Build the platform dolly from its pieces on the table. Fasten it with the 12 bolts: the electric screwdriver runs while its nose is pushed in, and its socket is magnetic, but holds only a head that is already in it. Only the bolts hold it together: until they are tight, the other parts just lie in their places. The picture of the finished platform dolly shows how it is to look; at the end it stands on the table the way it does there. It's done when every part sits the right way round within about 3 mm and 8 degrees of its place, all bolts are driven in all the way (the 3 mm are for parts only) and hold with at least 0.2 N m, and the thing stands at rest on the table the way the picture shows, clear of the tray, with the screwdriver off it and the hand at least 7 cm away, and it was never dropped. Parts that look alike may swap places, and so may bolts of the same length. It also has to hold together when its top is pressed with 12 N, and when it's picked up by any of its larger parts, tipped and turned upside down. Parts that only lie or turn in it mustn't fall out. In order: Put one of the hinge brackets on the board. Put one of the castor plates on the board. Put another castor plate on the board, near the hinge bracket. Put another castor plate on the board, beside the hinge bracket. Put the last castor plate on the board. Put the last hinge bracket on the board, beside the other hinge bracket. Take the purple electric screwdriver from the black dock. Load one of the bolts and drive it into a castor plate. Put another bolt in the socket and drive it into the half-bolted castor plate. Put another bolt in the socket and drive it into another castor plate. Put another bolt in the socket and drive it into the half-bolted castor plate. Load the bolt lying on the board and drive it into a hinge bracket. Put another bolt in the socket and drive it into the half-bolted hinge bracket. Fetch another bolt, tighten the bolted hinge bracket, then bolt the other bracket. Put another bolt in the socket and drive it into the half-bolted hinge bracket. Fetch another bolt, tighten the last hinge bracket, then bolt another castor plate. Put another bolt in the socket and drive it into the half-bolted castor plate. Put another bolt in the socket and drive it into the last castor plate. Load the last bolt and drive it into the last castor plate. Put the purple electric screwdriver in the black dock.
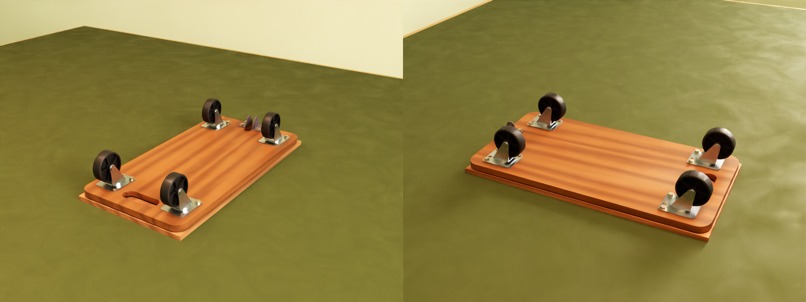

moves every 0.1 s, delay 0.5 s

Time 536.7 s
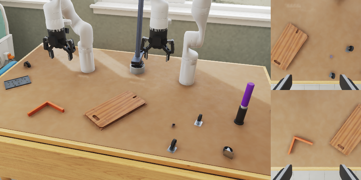C535 R415643514500600500598500479085e382556585 L527636502500600500598500478085e582546555

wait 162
Le503501497
Le507502493
Le509503490
Le510503489
Le510504489
Le510504488
Le511505486
Le511506485
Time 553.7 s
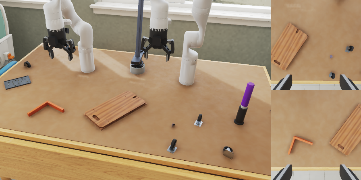C535 R415643514500600500598500479085e382556585 L527636502500600500598500478085e583546554

Le511506484
Le511507484
Le511508482
Le511509481
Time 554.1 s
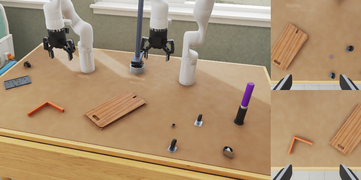C535 R415643514500600500598500479085e382556585 L527636502500600500598500478085e588547549

Le511510480
Le510511479
Le510512478
Le509513478
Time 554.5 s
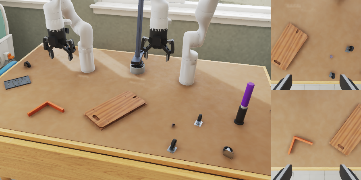C535 R415643514500600500598500479085e382556585 L527636502500600500598500478085e593550543

Le507512481
hold
hold
hold
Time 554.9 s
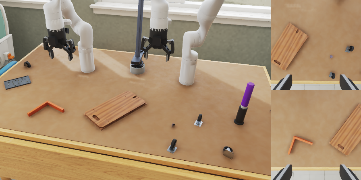C535 R415643514500600500598500479085e382556585 L527636502500600500598500478085e597554535

hold
hold
hold
hold
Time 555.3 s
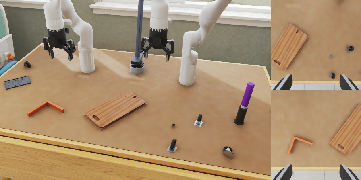C535 R415643514500600500598500479085e382556585 L527636502500600500598500479085e600558528

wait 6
R502501500500500499460 L503499499500498500460
R506503499499500496460 L507496498500496500460
R514506497498500491460 L515492496500491500460
R522509495497500486460 L524487494500485500460
R529513494496500482463 L533484491500481500482
R533514493495500479500 L538482489500478500500
R536515493495500478500 L541483490501476500500
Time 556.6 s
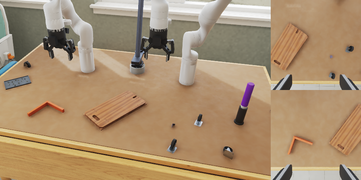C535 R415643514500600500598500479085e382556585 L527636502500600500598500479085e600558528

R537514492495500477500 L542486491500475500500
R536514492495500476500 L542490492500476500500e514494525
R535514492494500476500 L542495494500476500500
R536514493494500477500 L543498494501475499500
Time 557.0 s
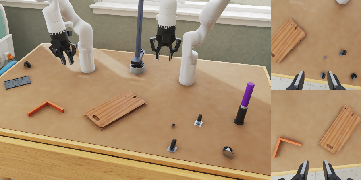C535 R424647512518598496596481479019e375559585 L536631499500600500600500499042e605555536

R536514492495500477500 L542499495501476499500
R534513493495501477500 L542500495500476500500
R531512494495501479500 L542502496500476500500
R525509496496500483500 L541505497500475500500
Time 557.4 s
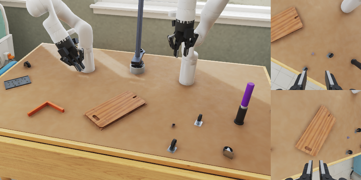C535 R439653508548587490585451482013e361569583 L554625495499600500594501534036e612552548

R518506497497500488500 L541508497500475500500
R510503498498501493500 L541510499500476499500
L541511499500476499500
L541511500500476500500
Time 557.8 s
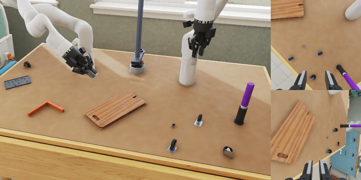C535 R454660505573566484564425486013e345589576 L572625493500600500576500565036e615550558

L542514501500476500500
L542517502500476500500e508502508
R501501500 L542519501500476500500
L542520502500476500500
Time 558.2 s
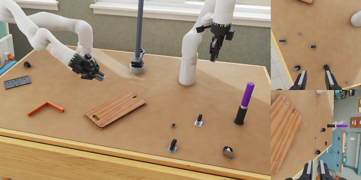C535 R462662504584551481550414490013e338606571 L589628491500600500547500588036e616549565

L540522503499476499500
L541524504499475499500
L541525505500476500500
L540526505500476500500
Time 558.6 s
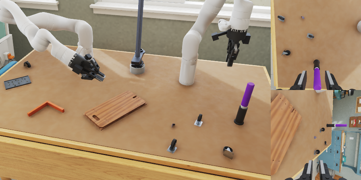C535 R462662503584550481549414490013e338606571 L607634492499600500513500599036e618549569

L539528505499477499500
L539530505499477499500
L539531506500477500500e519510497
L538532507500478500500
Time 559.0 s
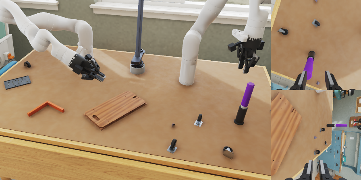C535 R462663503584550481549414490013e338606571 L624643493500600500477500597036e622550570

L538532507500478499500
L536534507499479499500
L534535507499480499500
L532537509500481499500
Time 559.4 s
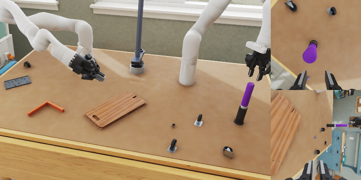C535 R462663503584550481549414490013e338606571 L642655495500600500445500584036e628553568

L531538509500481499500e522516495
L530539510499482499500
L530539510499482499500
L528537509500484500500
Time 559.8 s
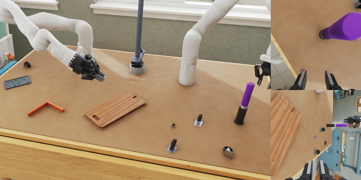C535 R462663503584550481549414490013e338606571 L658669497499600500421500561036e637558566

L525534508500485500500
L520527506499488499500
L513519504500492499500
L508510502500496499500
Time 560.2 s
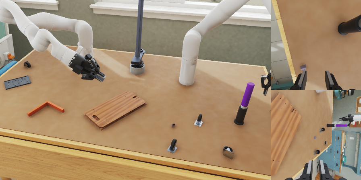C535 R462663503584550481549414490013e338606571 L671686501500600500407500537036e646565563

hold
hold
hold
hold
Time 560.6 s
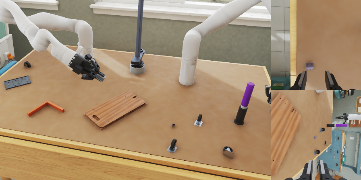C535 R462663503584550481549414490013e338606571 L682700505499600500401499515036e654573560

hold
hold
hold
hold
